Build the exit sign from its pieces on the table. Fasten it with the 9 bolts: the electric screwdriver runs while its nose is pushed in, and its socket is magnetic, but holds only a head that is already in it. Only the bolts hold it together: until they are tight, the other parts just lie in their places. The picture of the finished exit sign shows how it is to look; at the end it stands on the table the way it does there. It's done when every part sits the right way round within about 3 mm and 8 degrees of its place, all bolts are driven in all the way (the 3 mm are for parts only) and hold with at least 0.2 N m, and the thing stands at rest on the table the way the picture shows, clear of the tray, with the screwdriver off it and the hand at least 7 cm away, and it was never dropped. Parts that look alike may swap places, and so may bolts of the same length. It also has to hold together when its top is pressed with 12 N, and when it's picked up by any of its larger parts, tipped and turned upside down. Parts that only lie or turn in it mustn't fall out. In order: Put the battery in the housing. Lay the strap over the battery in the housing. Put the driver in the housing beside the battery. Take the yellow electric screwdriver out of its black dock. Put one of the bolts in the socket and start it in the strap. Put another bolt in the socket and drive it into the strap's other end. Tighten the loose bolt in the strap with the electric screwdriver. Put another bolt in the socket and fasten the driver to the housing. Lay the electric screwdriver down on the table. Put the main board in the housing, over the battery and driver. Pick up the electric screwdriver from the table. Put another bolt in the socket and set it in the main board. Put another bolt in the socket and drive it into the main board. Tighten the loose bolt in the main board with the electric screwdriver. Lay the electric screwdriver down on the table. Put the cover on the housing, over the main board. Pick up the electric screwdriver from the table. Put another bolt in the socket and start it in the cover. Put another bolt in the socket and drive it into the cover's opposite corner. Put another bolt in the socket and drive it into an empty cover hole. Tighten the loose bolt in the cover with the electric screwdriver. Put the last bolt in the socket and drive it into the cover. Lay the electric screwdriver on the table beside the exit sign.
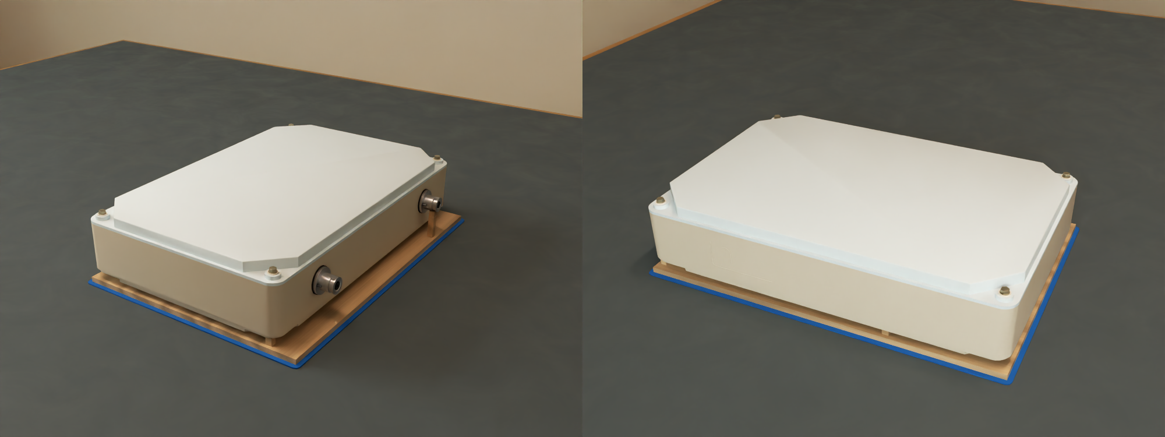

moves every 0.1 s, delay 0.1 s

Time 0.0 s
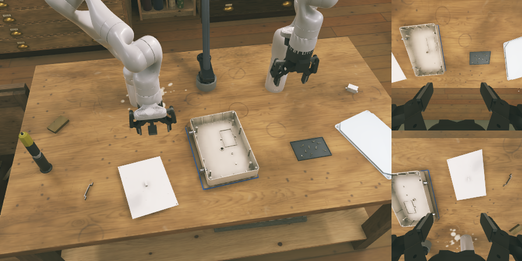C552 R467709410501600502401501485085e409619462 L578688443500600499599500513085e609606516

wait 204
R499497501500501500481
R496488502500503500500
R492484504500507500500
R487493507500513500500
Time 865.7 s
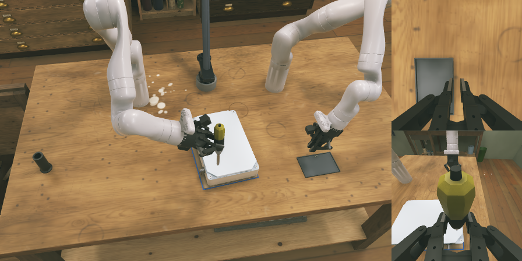C552 R517716401580557520523501403032e439625448 L619768431476597497483499599014e647629486

R492514491500500501500 L522502495503499482500
R498510496 L515506497502499487500
R500506498 L507510499501500493500
R501503499 L501509501
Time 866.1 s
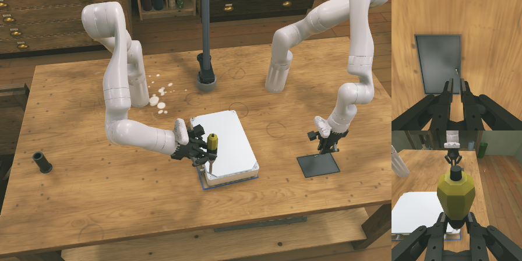C552 R513722397578559520524501403032e438628443 L629769429498600501482499598014e633626479

hold
R500500500
hold
hold
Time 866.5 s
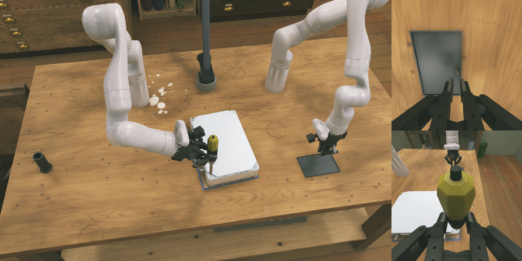C552 R513724397578559520524501403032e438629443 L629771429501600501482499598014e632627477

hold
hold
hold
hold
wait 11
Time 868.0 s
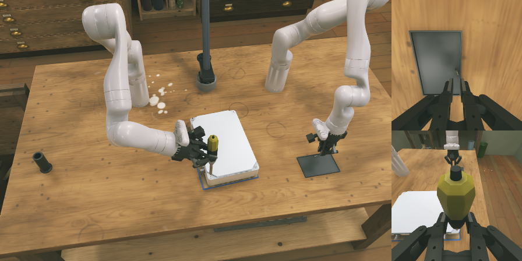C552 R513724397578559520524501403032e438629443 L629771430501600501482499598014e632627477

hold
hold
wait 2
L499501500
R500502500 L495505499
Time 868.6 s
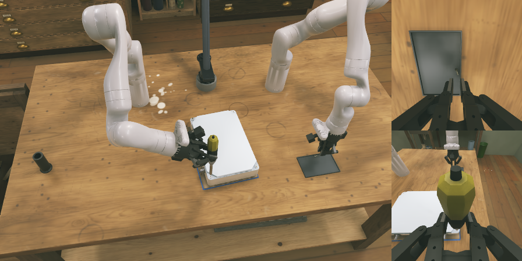C552 R513724397578559520524501403032e438629443 L629771430501600501482499598014e632627477

R500504500 L491509498
R500504500 L491511499
R500502500 L495509499
L498506498
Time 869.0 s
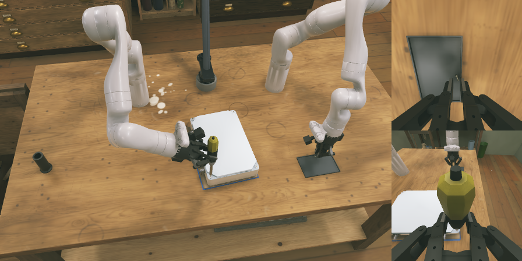C552 R513725397578559520524501403032e438629442 L626774429501600501482499598014e630628474

R499500500 L500502495
L500500493
L500501494
L501502493
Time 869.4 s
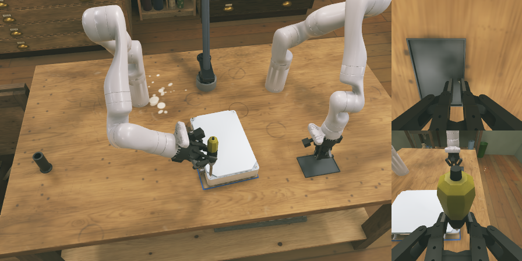C552 R513726397578559520524501403032e438629442 L626776428501600501482499598014e630630472

L501502493
L501502492
L501502491
L502502489
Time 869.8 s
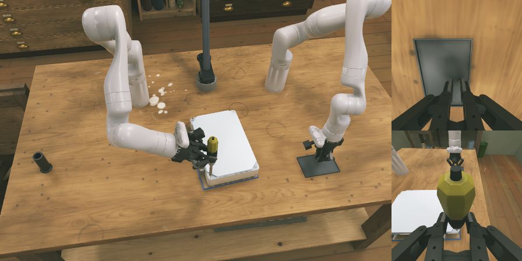C552 R513725397578559520524501403032e438629442 L626776424501600501482499598014e631631471

L502501490
L502496493
L500490498
L500486500
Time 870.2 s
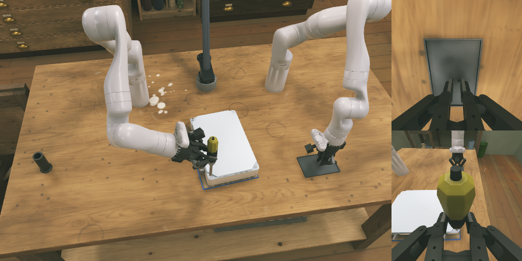C552 R513725397578559520524501403032e438629442 L627776421500600501482499598014e631633470

L500487501
L501493501
hold
L500499500
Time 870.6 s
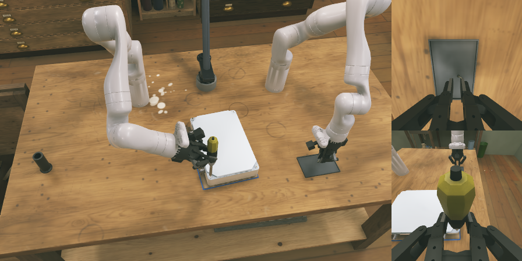C552 R513725397578559520524501403032e438629442 L627771421501600501482499598014e631630473

hold
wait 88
L500498500500498500496
L500494501500494500500
R500500500 L500492501500489500500
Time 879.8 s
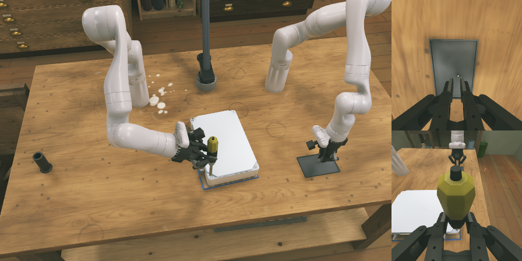C552 R513725397578559520524501403032e438629442 L627770421501600501480499598014e631630473

R501502500 L500495502500485499500
R501503500 L500499503500483499500
R500502500 L500500503500482500500
L501499503500482500500
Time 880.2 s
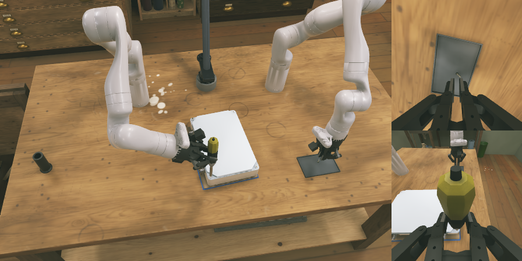C552 R513727397578559520524501403032e438630441 L627768422501600501459499591009e627628474

L500500503501483499500
R500499500 L500499503501483499500
L500499503500482499500
L500498502500482499500
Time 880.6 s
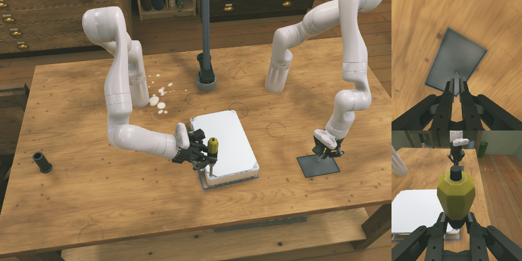C552 R513727397578559520524501403032e438630441 L628768424501600502436499577009e624627473

L500499502501483500500
L501500503501483500500
L501500503500482500500
L500500503500483499500
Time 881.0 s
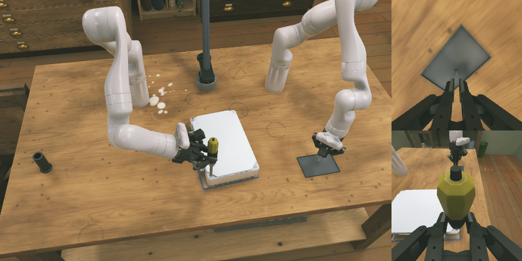C552 R513727397578559520524501403032e438630441 L628768425501600504418499558009e621626473

L501501502500483499500
L500505502501486500500
L501509502501491500500
L499510501500496500500
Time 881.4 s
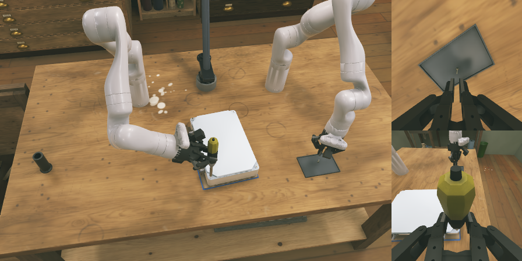C552 R513727397578559520524501403032e438630441 L628769426501600504408499538009e618626472

hold
hold
hold
hold
hold
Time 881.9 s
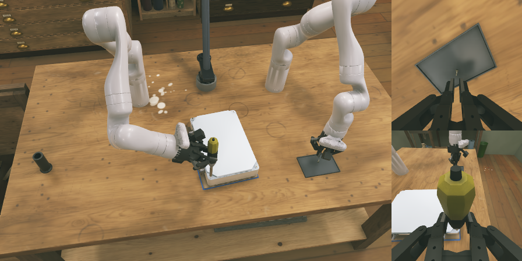C552 R513727397578559520524501403032e438630441 L628771426501600504407499536009e618627471

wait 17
R500501500 L500503499500503500500
R499503500 L500507498500508500500
R499504500 L500510499500510500500
L500509499500508500500
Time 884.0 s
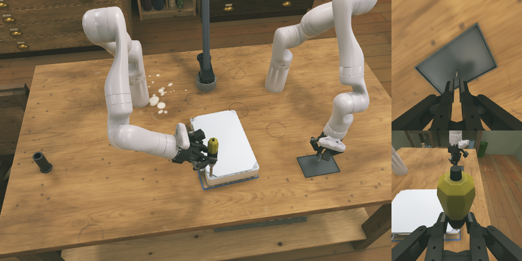C552 R513727397578559520524501403032e438630441 L628773426501600504409499541009e619628470

R500500500 L500509500500505500500
L500507500
L501504501
L501502500
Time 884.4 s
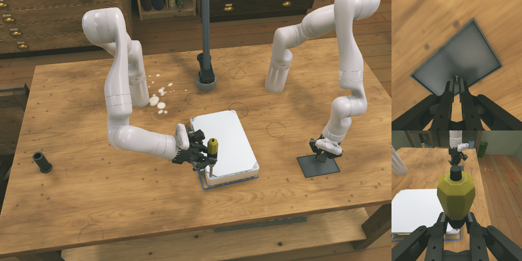C552 R513728397578559520524501403032e438630441 L628776426501600504412499548009e620630468

hold
L500501499
hold
hold
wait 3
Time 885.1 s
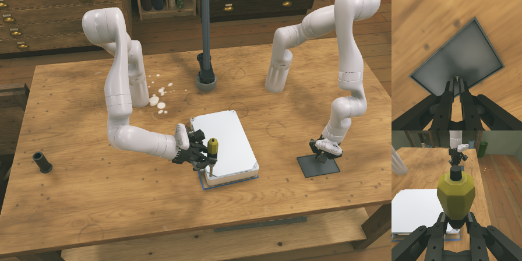C552 R513728397578559520524501403032e438630441 L629777425501600504412499548009e620631467

hold
hold
hold
hold
hold
L500500501
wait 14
L500499499
hold
hold
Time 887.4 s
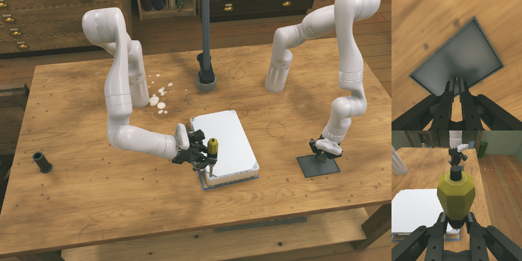C552 R513728397578559520524501403032e438630441 L629777426501600504412499548009e620631467

L500500499
hold
hold
L500500501500500500491
hold
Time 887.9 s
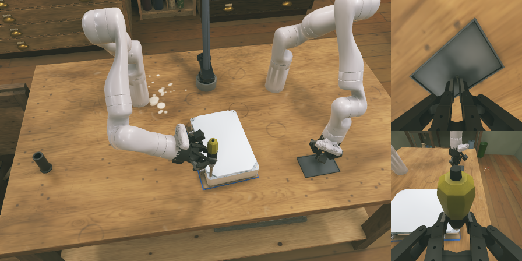C552 R513728397578559520524501403032e438630441 L629777425501600504412499548009e620631467

L500500500
hold
hold
hold
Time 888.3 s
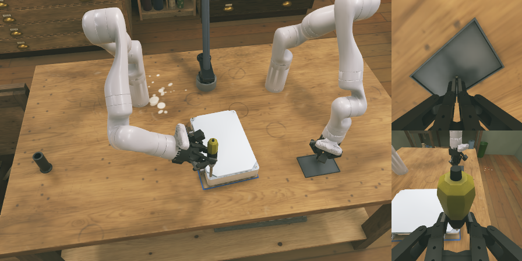C552 R513728397578559520524501403032e438630441 L629777425501600504412499548002e620630467

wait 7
R500501500
R500502500
R499504501
hold
R499504500
hold
R500504500500500501500
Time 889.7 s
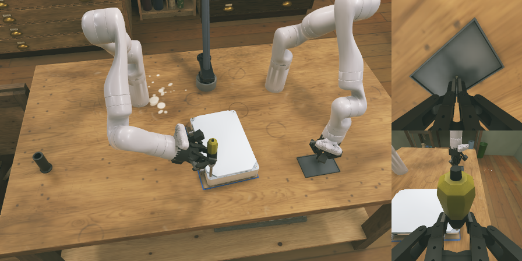C552 R513728397579559519524500403032e438631440 L629777425501600504412499548002e620630467

hold
hold
hold
hold
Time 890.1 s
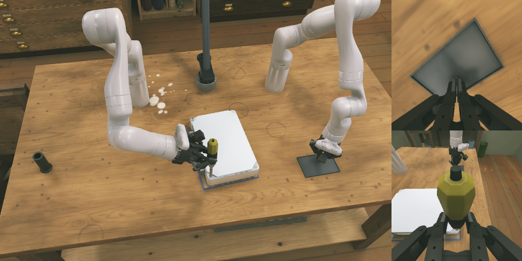C552 R513728397578559520524500403032e438631440 L629777425501600504412499548002e620630467

hold
hold
hold
R499504500
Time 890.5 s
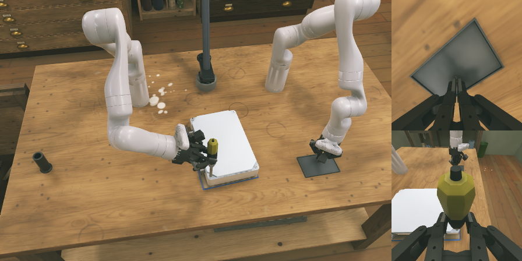C552 R513728397578559519524500403032e438631440 L629777425501600504412499548002e620630467

hold
hold
hold
R500504500
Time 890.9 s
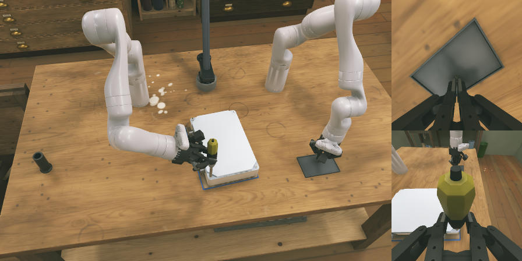C552 R513729397579559519524500403032e438631440 L629777425501600504412499548002e620630467

hold
hold
R499504500
hold
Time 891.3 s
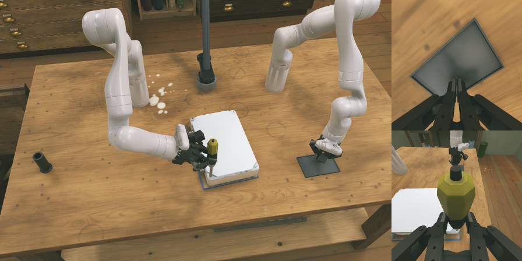C552 R513729397578559519524500403032e438631440 L629777425501600504412499548002e620630467

hold
hold
hold
hold
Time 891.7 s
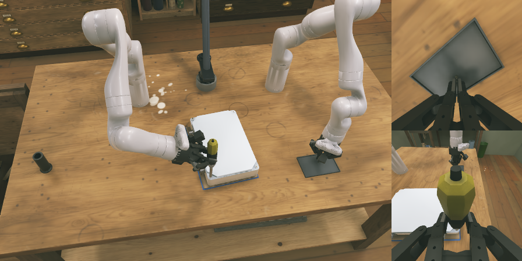C552 R513729397579559519524500403032e438631440 L629777425501600504412499548002e620630467

hold
hold
R500504500 L498493500500501502500
L494485501500503504500
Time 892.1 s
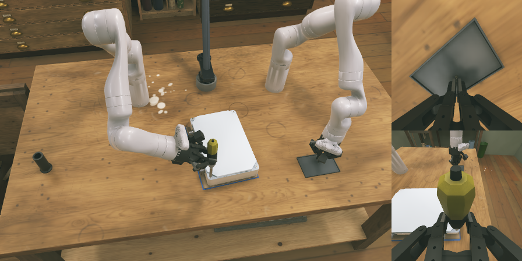C552 R513729397579559519524500403032e438631440 L629777425501600504412499548002e620630467

L488483503498507508500
L481490507497510512500
R499504500 L479496509496511515500
L479498507496512516500
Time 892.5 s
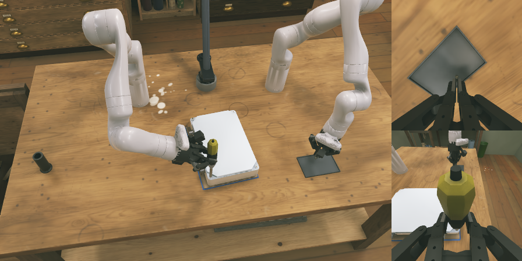C552 R513729397578559519524500403032e438631440 L624771427491600502418492556002e627627474

L479499506495512516500
L478498507495512516500
L479498507494511516500
R500504500 L480499506493511515500
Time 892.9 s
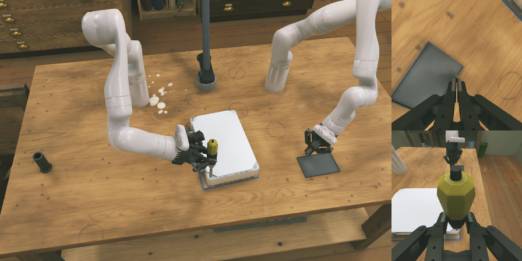C552 R513729397579559519524500403032e438631440 L614770429470595499432480571002e642630480

L480500506492511515500
L479501507492511515500
L479500508492510516500
R499504500 L478499508491510515500
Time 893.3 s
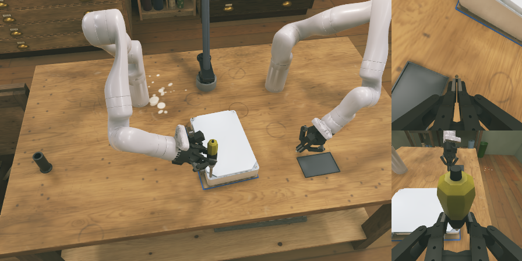C552 R513729397578559519524500403032e438631440 L605770432451587495450476583002e659638485

L479498507490509515500e538532514
L478498507490509515500
R500504500 L479497507489508514500
L479497507488508514500
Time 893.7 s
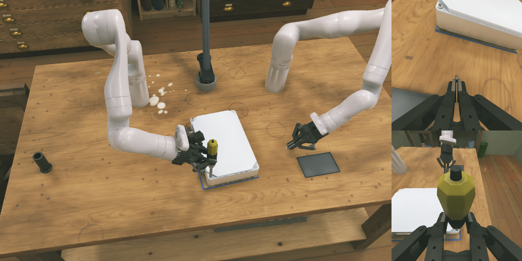C552 R513730397579559519524500403032e438631440 L596769435433574492467479592002e675652491

L480498506488507514500
L480498505489507514500
L482498505489506512500
L486498504491504510500
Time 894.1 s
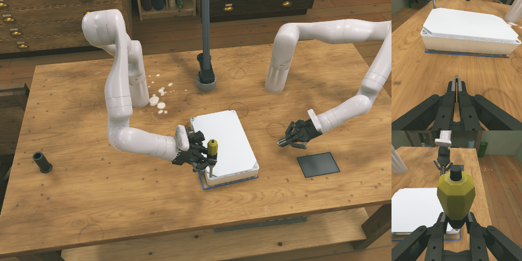C552 R513730397578559519524500403032e438631440 L587767437419557489481491598002e689671496

L490499503494503507500
L493500502496502504500
L497501502497501502500
R499504500 L498501502499501502500
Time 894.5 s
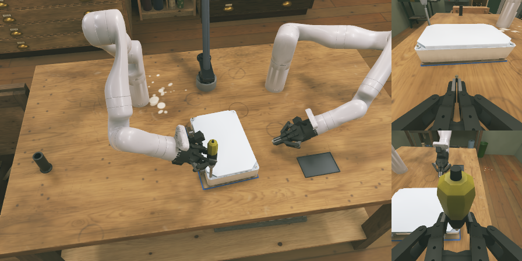C552 R513730397578559519524500403032e438631440 L582767439412547488486499599002e694684499

hold
hold
hold
hold
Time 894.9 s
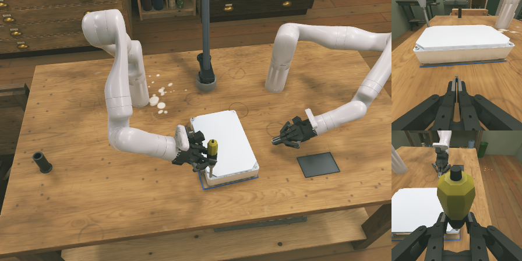C552 R513730397579559519524500403032e438631440 L582767439412545489487500599002e695686500

hold
hold
hold
R500502500
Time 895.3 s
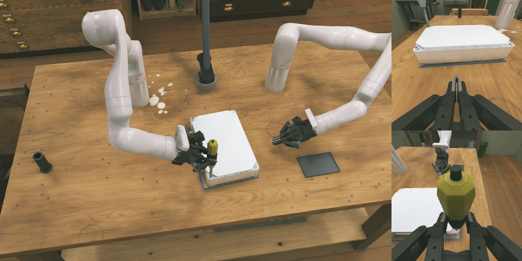C552 R513730397579559519524500403032e438631440 L582767439412545489487500599002e695686500

R500499501
R499495501
R499492501
R503479503501500500500
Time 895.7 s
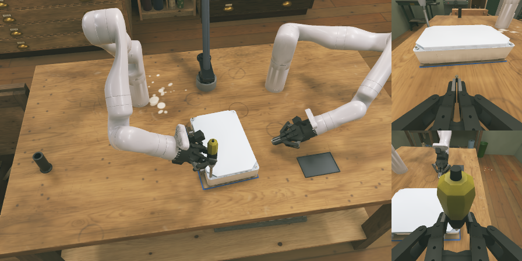C552 R513729397578559519524500403032e438631440 L582767439412545489487500599002e695686500

R510461507501500499500
R523459516500500497500
R533472526500500495500
R540486533501500494500
